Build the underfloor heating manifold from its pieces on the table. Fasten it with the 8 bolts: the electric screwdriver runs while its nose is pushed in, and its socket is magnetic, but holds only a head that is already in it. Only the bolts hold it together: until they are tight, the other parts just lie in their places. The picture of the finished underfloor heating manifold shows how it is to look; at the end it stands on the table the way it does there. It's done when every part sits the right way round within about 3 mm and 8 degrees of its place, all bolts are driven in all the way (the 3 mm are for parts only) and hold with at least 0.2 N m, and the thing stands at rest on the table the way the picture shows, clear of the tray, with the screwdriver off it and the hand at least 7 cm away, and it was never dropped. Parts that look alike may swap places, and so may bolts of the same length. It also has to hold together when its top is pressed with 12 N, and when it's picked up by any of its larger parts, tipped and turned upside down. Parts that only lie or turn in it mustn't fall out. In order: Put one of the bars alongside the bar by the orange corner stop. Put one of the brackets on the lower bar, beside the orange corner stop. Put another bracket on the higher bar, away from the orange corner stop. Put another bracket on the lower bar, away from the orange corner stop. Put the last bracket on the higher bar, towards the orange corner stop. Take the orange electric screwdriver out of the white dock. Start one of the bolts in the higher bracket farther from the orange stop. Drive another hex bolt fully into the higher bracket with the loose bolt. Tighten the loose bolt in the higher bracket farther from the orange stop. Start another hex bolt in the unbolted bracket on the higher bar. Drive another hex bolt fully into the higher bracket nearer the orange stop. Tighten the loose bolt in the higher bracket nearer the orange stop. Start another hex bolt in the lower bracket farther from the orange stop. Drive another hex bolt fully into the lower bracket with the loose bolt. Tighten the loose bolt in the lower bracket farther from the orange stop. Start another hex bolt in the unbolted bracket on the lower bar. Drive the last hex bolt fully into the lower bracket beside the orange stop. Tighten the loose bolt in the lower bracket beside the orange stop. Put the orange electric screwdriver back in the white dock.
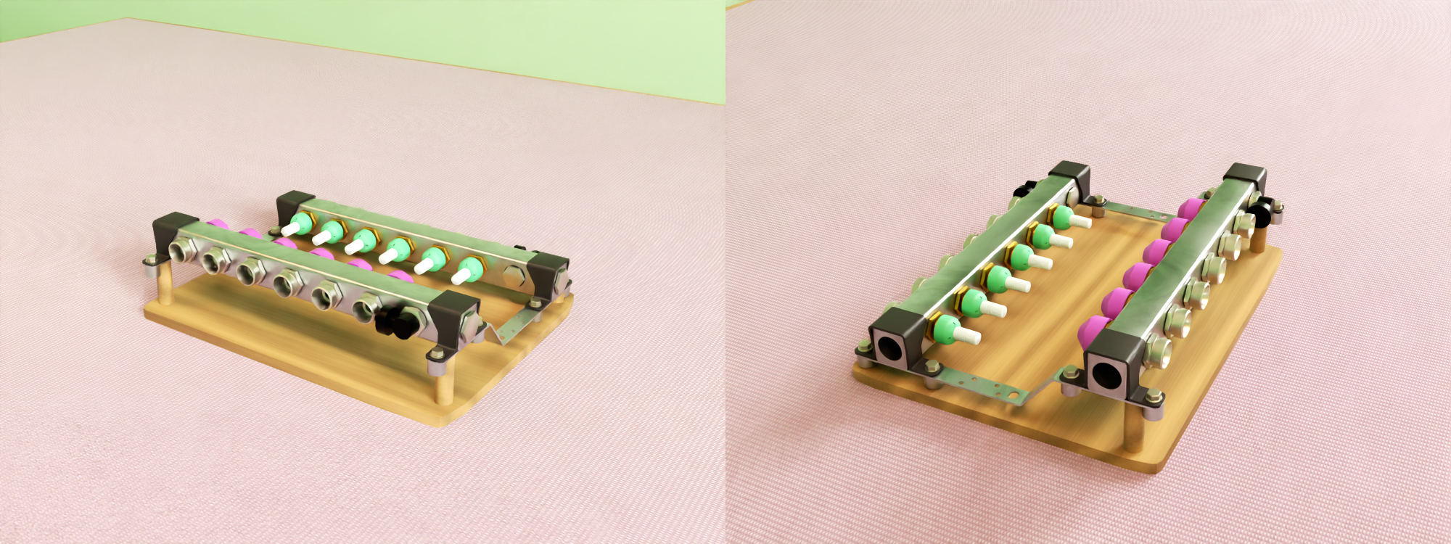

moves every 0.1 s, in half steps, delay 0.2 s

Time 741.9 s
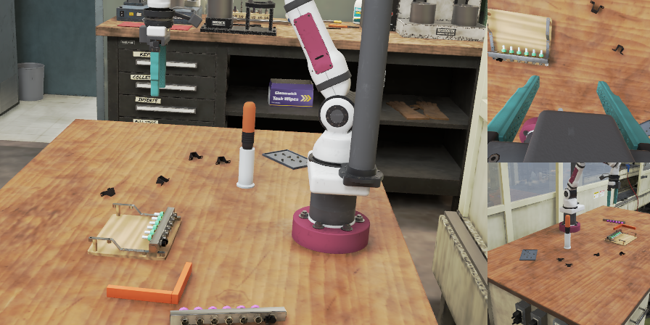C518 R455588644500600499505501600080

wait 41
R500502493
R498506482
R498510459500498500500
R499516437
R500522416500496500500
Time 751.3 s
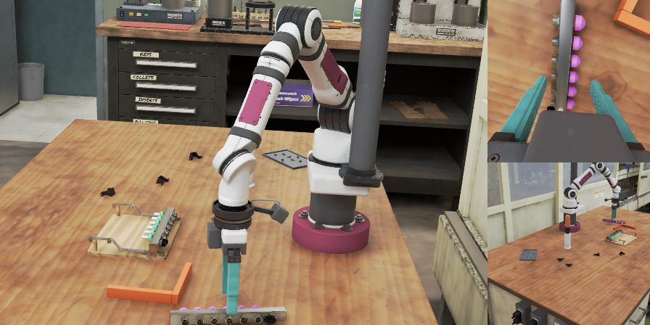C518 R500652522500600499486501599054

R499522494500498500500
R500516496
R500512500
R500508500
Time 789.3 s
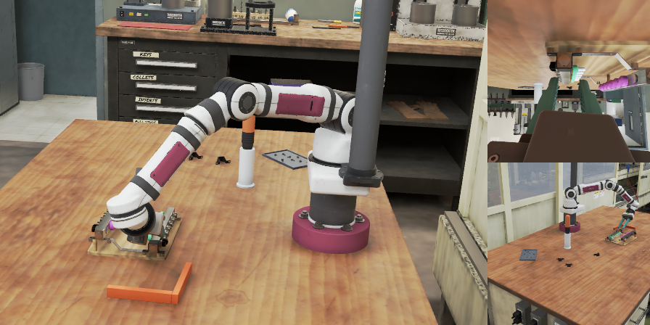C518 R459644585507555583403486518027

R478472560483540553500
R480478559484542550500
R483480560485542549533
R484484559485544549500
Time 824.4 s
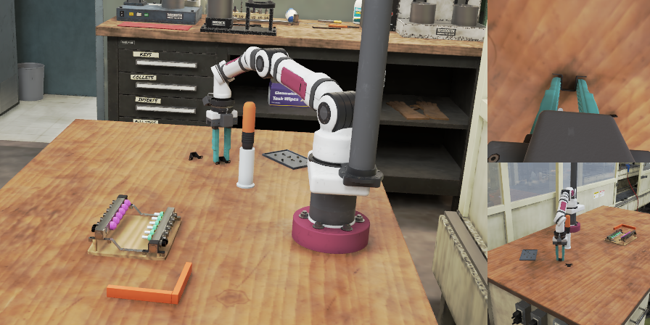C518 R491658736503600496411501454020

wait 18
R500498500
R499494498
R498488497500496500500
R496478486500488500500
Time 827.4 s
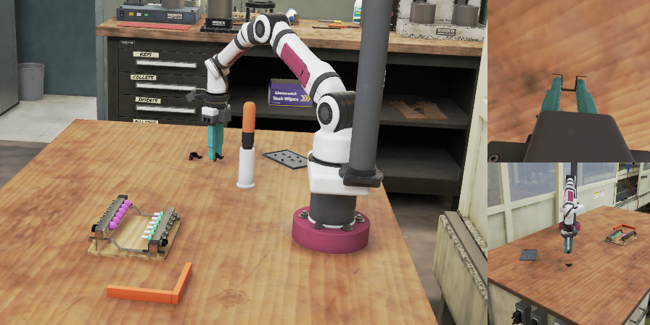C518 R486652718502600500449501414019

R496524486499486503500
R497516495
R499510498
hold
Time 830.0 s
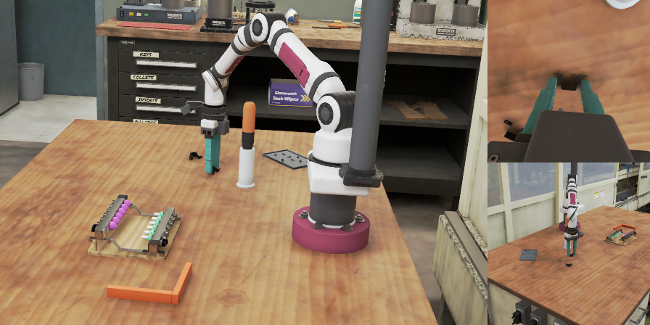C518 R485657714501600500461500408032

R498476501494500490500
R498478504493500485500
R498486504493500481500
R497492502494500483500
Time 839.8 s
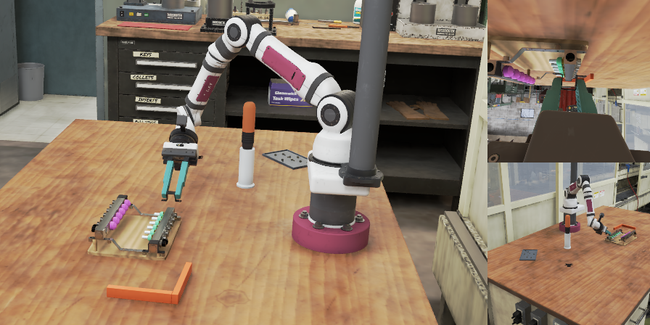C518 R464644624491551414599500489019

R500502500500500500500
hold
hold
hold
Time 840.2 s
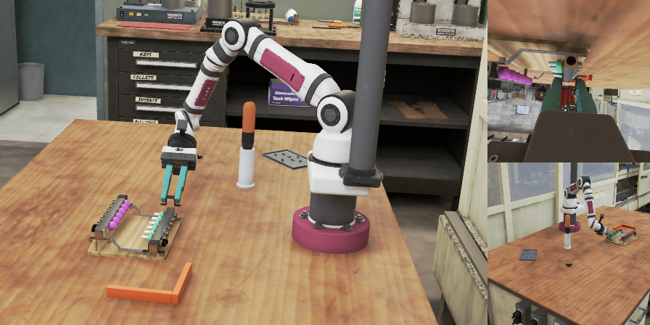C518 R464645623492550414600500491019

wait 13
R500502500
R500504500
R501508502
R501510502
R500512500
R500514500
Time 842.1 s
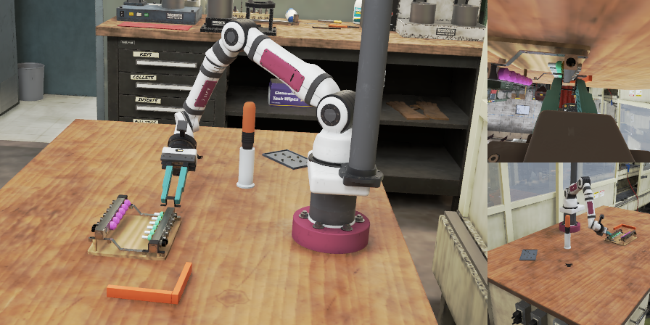C518 R464646624492550414600500491019

R500514500
R498514501
R498514501
R500514500
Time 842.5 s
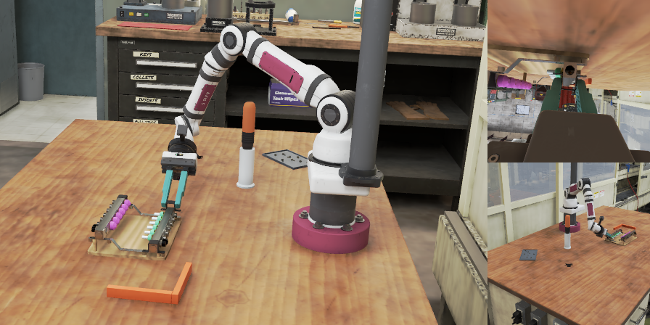C518 R464649623492550414600500491019

R500510500
R500508500
hold
R500502500
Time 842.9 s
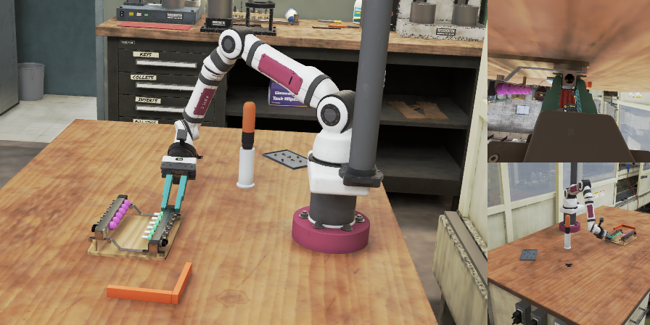C518 R464651624492550414600500491019

hold
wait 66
R500500500500500500515
R500500500500500500508
hold
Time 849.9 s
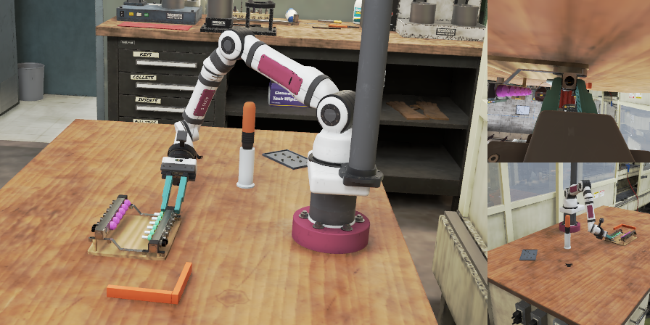C518 R464652624492550414600500491019

hold
hold
hold
hold
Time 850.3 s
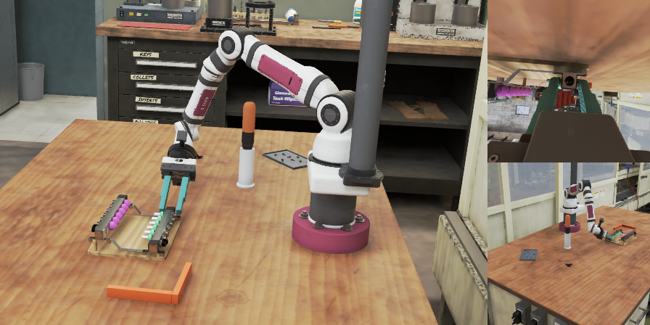C518 R464652624492550414600500491027

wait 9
R500498500
R500494500
R499486503501500502500
R496476512504498502500
R490468530510496508500
R486466553517494513500
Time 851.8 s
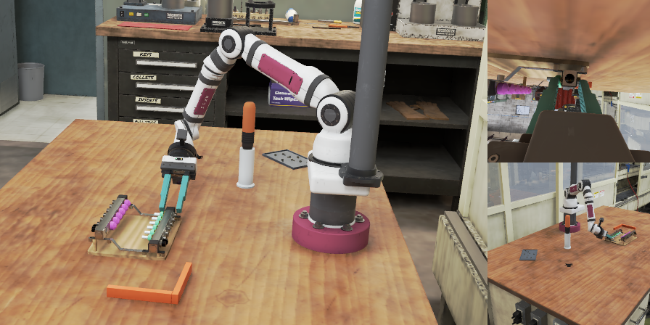C518 R464650624492551414600501491027

R485472575525490518500
R482480593532488522500
R482486605536486525533
R485490613540486523500
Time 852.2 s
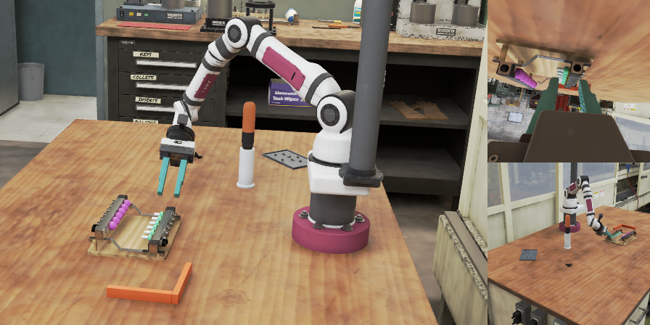C518 R461644636490561422599512497027

R488494618540486520500
R490496618542486519500
R494498621542488519500
R500502622543488516500
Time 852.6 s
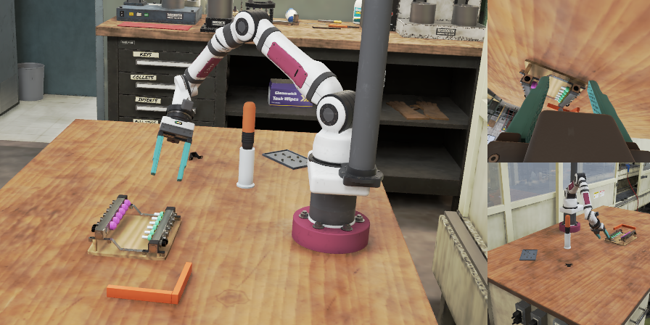C518 R458642659486578439596526512060

R505506623543488513500
R510506623544488511500
R513506621545488508500
R518508621545488508500
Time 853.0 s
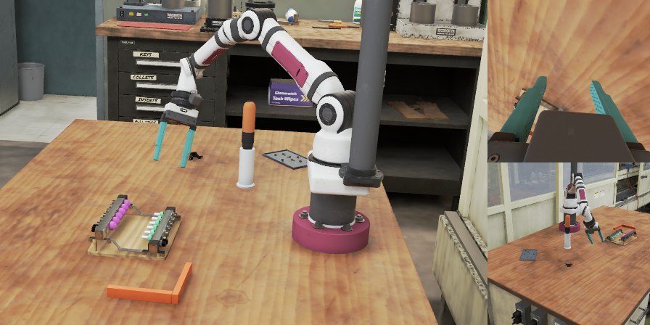C518 R459642684481591462591531528060

R519510620545488505500
R523510617544488503500
R523512615543488502500
R527518613542488500500
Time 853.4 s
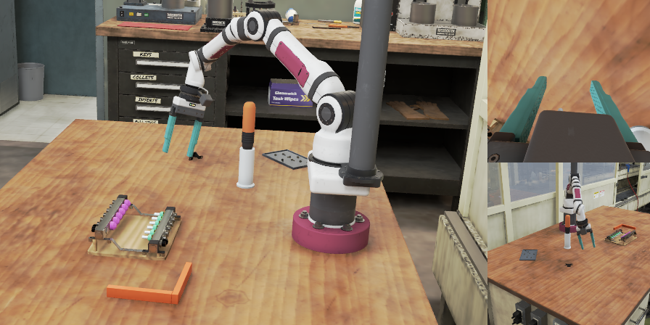C518 R462644709479597489586524544060

R528524607541490498500
R530522599538490498500
R527520579531492497500
R519514554522494498500
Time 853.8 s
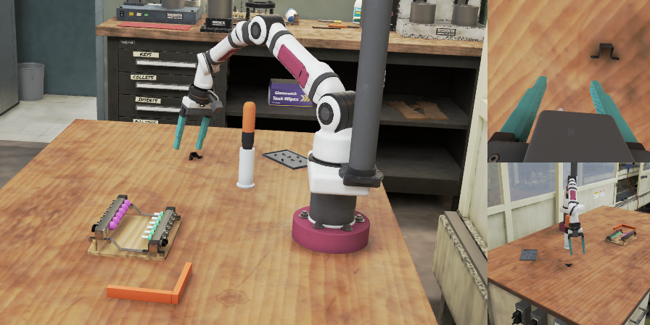C518 R468647731479597514582510556060

R512510530513498499500
hold
hold
hold
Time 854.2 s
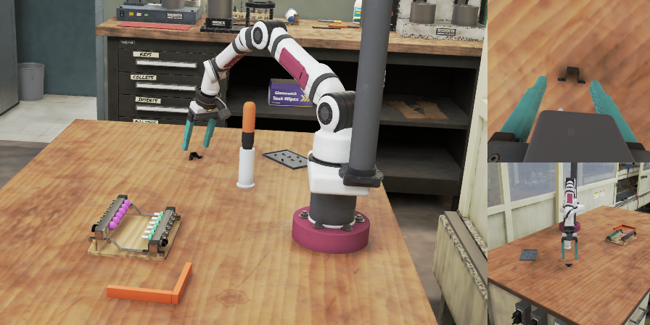C518 R471650741479594526580502559060

hold
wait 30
R501500502500500500473
R499502503
R497506502
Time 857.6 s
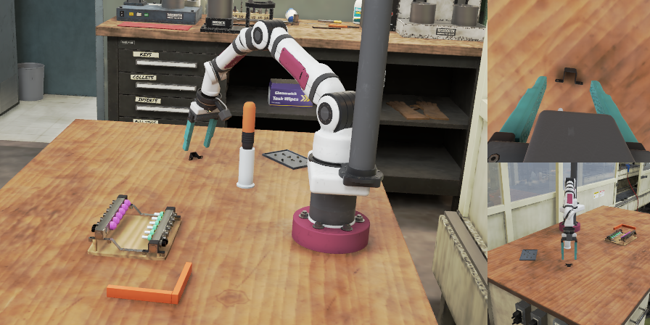C518 R471650741479594526580501559060

R496512505500502500500
R495518508500504500500
R495522508
R495522508500502500500
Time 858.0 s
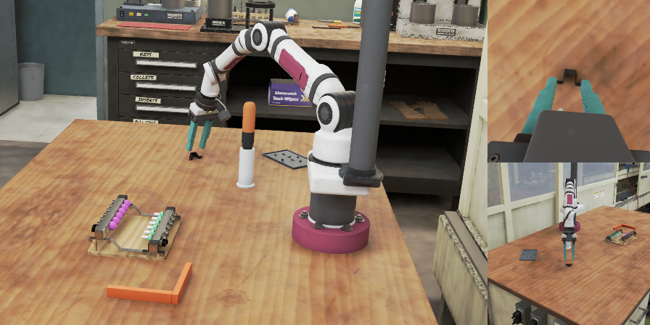C518 R471652742480594526581501559033

R495520508
R497516507
R498512504
R499508503
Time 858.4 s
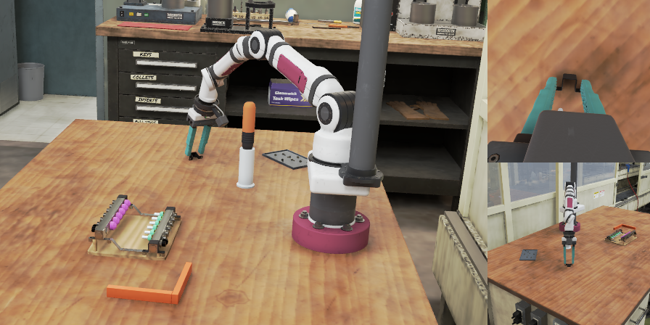C518 R470656743480595526582501557033

hold
hold
R500500500502500499476
hold
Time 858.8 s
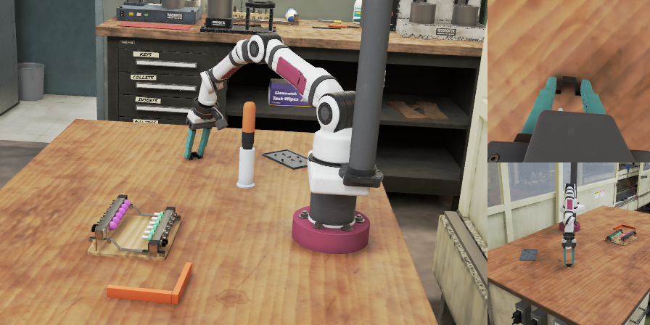C518 R470657744480594526582501557033

R500500500500500500500
hold
hold
hold
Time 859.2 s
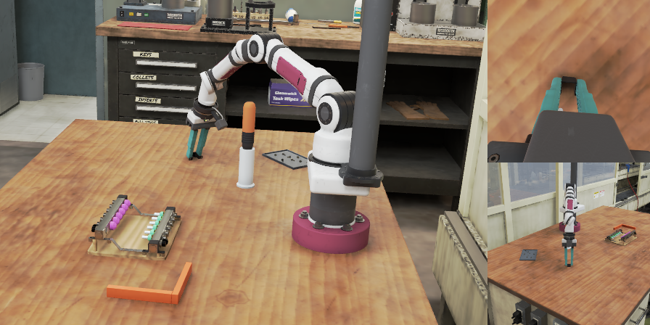C518 R470657744480594527582501557020

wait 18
R499496498
R499490494500502500500
R497482480497510499500
R493476462493516497500
R490476438492526495500
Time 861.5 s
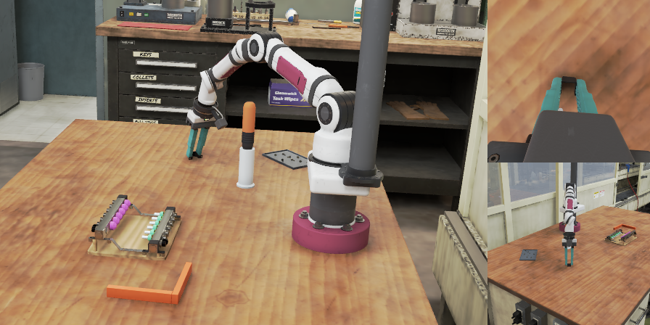C518 R470656743481594527583501556020

R492480418492534495500
R493486404492540495500
R495490395493542493500
R496494390496542493500
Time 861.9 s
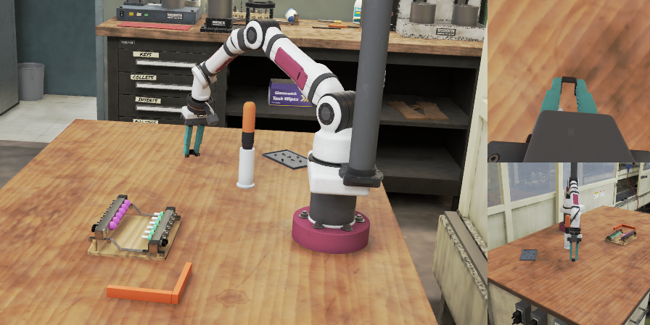C518 R468651730488596526592501539020

R495498388500542496500
R497502392501542497500
R499506395503540498500
R502508400504536500500
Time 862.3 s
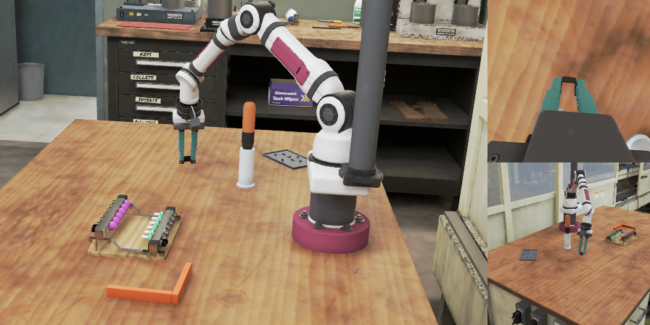C518 R467650707499596528599498510020

R506510410506532501500
R507516428505526504500
R506522445504520502500
R503522467501512502500
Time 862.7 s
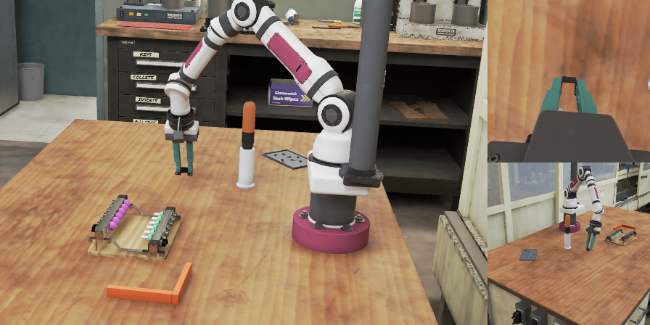C518 R468652688505595531599499486020

R502520485500506500500
R501514494
R499508498
R500504500
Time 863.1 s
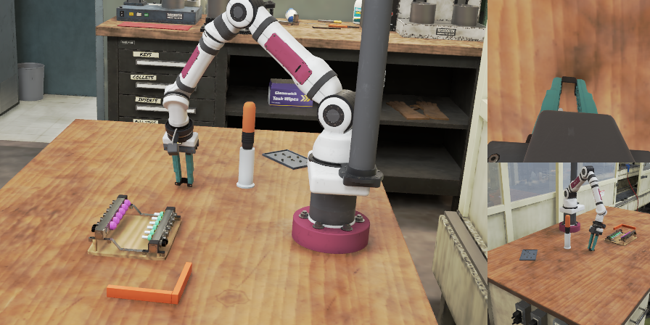C518 R469656683507594532598500478020

R500502500500500500515
R500500500500500500513
R500500500
hold
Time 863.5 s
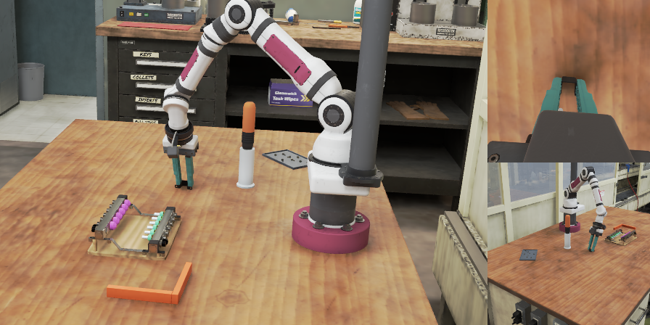C518 R469657682507594532598500478024

hold
hold
hold
hold
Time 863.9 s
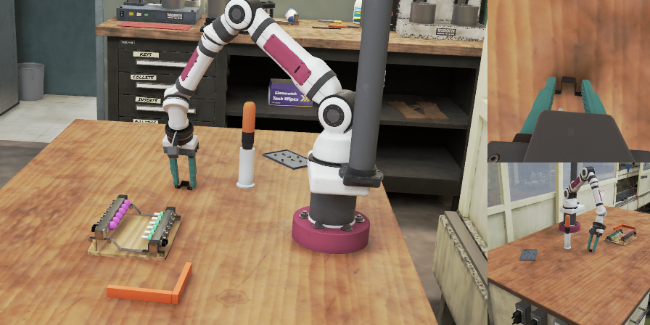C518 R469657682507594532598500478033

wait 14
R499498498
R499492498
R498486497498500501500
R497480495494500501500
R500478496487500501500
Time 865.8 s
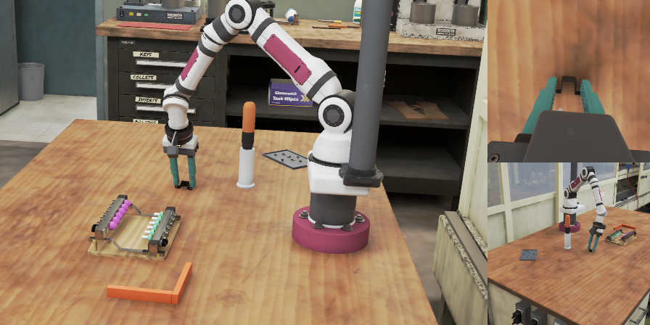C518 R468656682507594532598500478033

R501480497477500505500
R501486502469502507528
R500492504461502510500
R501498506454500509500
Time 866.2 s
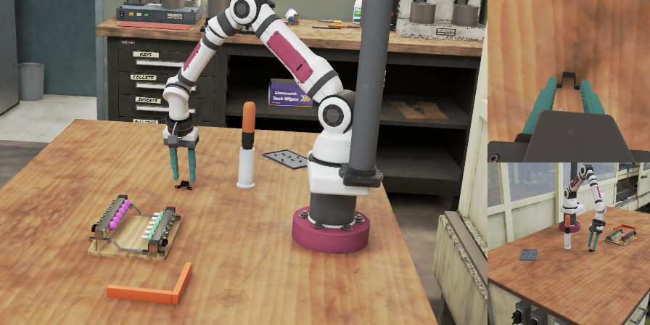C518 R468652681505598521598500478033

R501498506448500511500
R502498508445500513500
R501498509442500517500
R501498509442500517500
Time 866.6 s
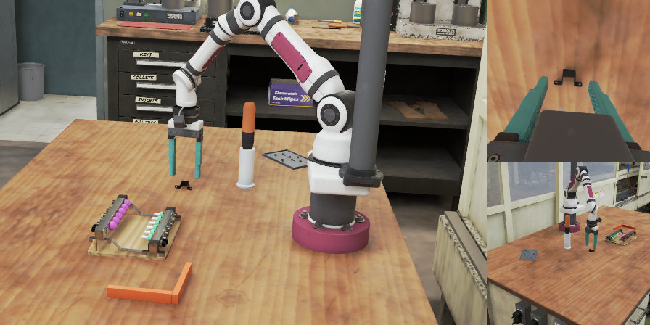C518 R468651682498599488597499477061

R502500508448500515500
R504502507460500511500
R503502505474500507500
R501502502486500504500
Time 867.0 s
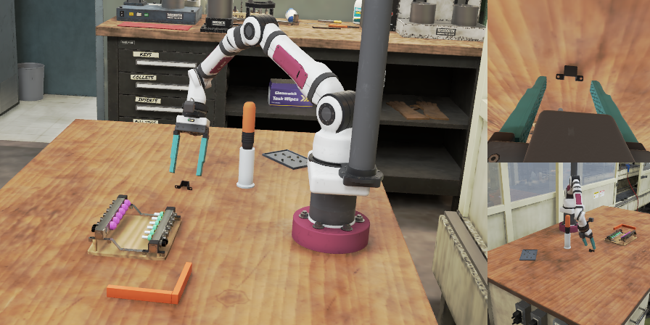C518 R468650684488586451597501477061

hold
hold
hold
R501500502
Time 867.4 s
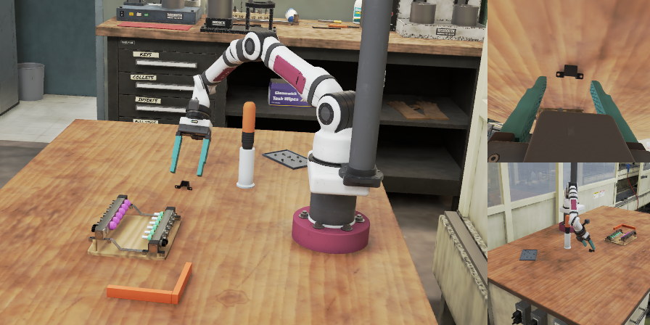C518 R469651684486581444597501477061

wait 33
R499502498500500500473
R501504497
R501508494497498499500
R499514491
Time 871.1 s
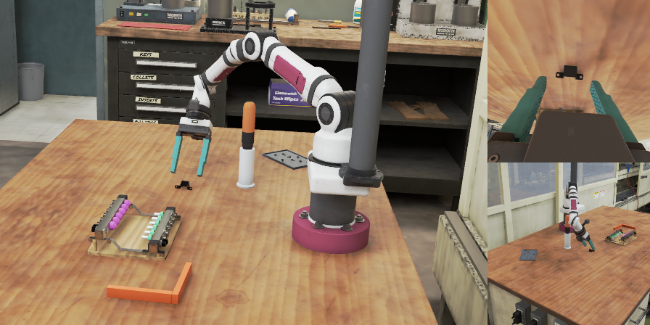C518 R469651684486581444597501477049

R499518487
R499520487
R498518489
R498516489
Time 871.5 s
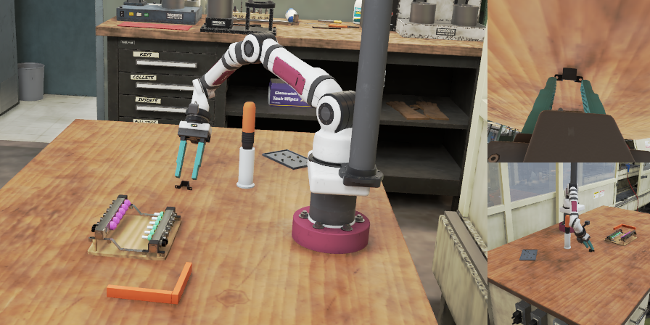C518 R469654682486581443597500477034

R498512492
R497506495
R498504497
hold
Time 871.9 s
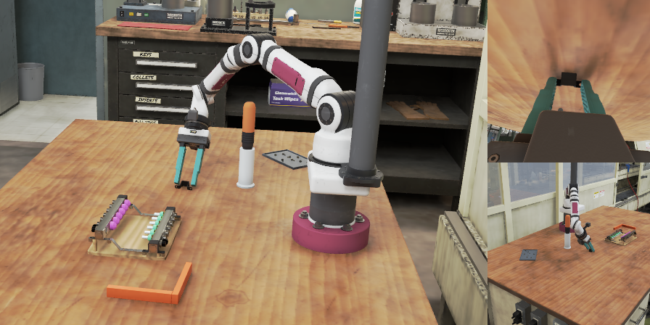C518 R468657680486581443597500477034

hold
R500500500500500500476
hold
hold
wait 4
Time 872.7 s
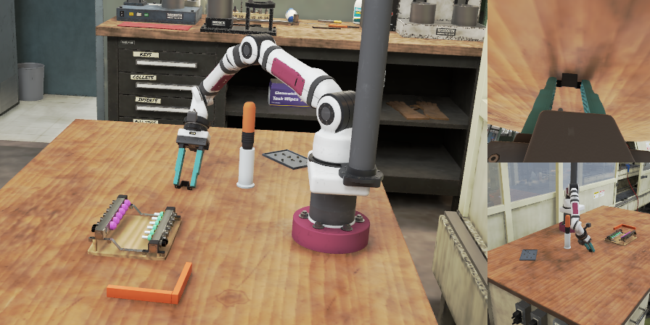C518 R468657680486581443597500477034

hold
hold
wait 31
R500496500
R499492498
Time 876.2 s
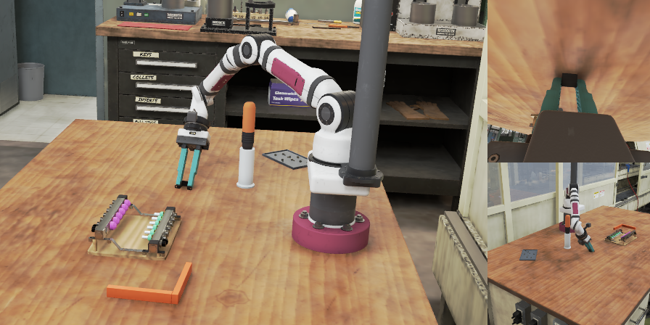C518 R468657680486581443597500477020

R496486493503500498500
R487478480508500498500
R478470464515498498500
R466466448520496497500
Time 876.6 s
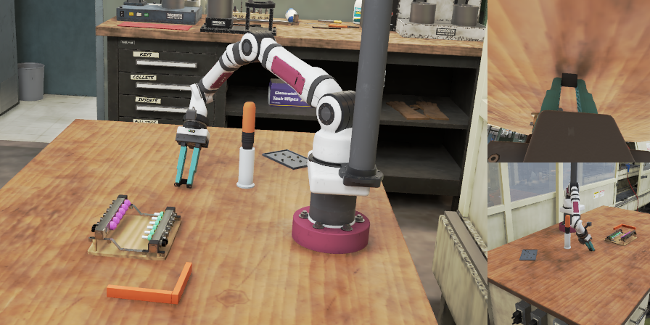C518 R467654678487583445597500477020

R458464435526496496500
R454466425529498494500
R454470418532498495500
R455474415530496496500
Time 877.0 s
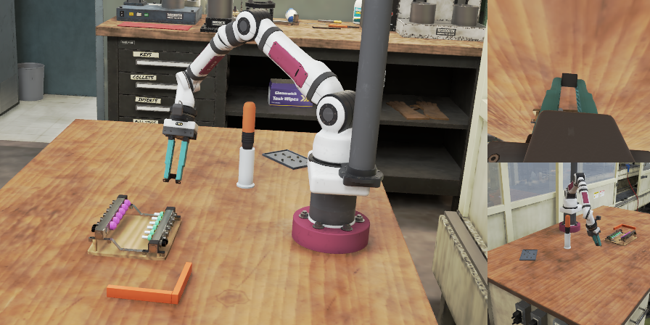C518 R459648666490592461598501479020

R455476415530496496500
R455478415530496496500
R457482414530496496500
R458482413530496496500
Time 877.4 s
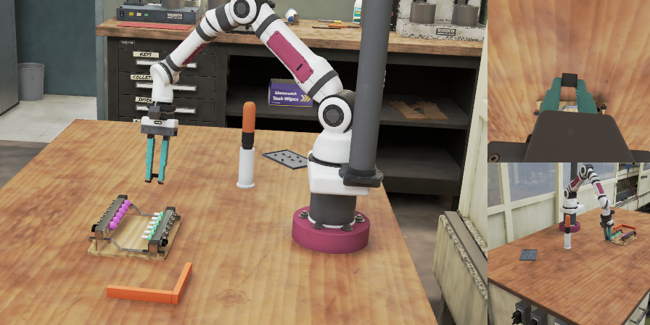C518 R450643648495598483598502482020

R462482411530498496500
R464482407530498496500
R469484407530496496500
R474488404530496496500
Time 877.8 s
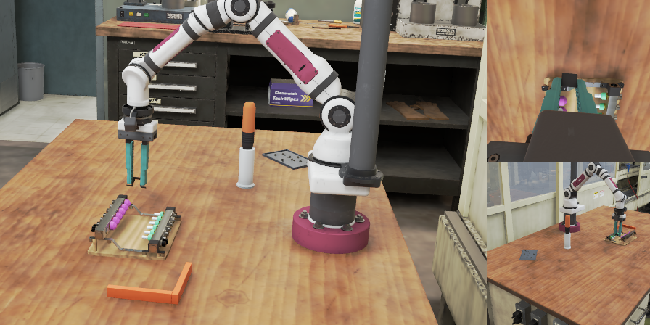C518 R442639630499600505599502485020

R475494402530498496500
R479498400532498495500
R482500401532496495500
R482502401531496497500
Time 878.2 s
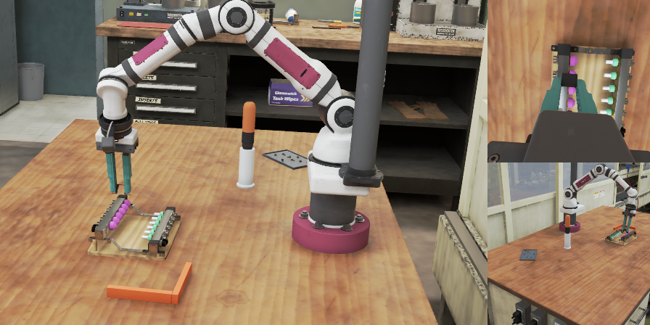C518 R437637610502596528599501488020

R484504404528496497500
R487508410528496497500
R488512423524496497500
R491518442517498497500
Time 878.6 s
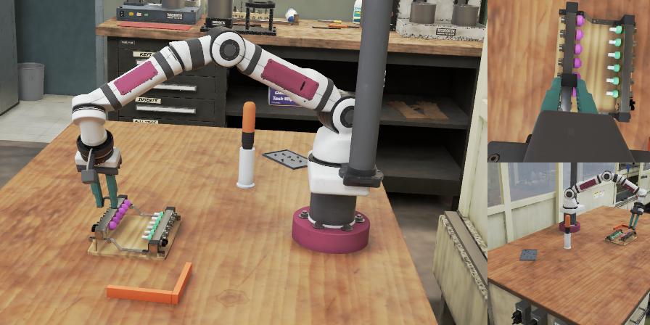C518 R434638590504587549600500491020

R496520463511498498500
R498518482506498499500
R500512493
hold
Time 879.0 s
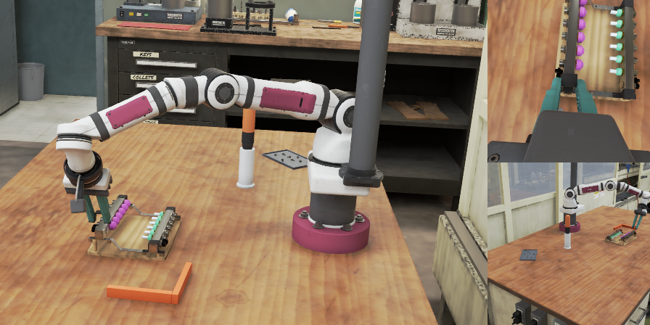C518 R433641582505582557600500492020

hold
hold
hold
hold
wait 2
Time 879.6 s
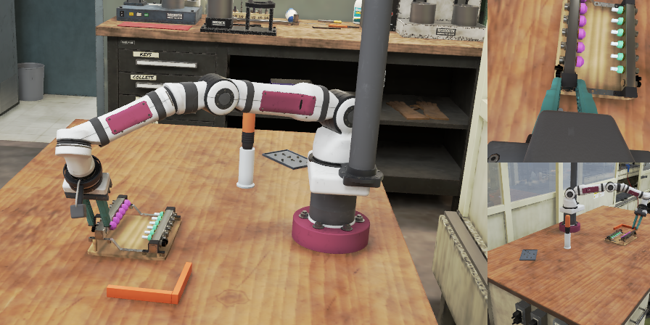C518 R433642581505582557600500492020

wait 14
R500502500
R502506499
R502508499501502502500
R499510498
R499512498
R499514498
